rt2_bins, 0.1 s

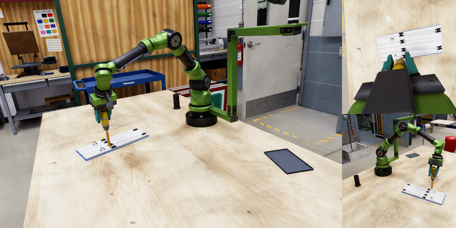R 508 39 152, 10 -41 -91, -97 -25 1, 34. Camera 621 1013 473, -38 -86 -33, -90 43 -8

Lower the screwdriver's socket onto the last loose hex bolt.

0 127 127 128 128 128 128 189
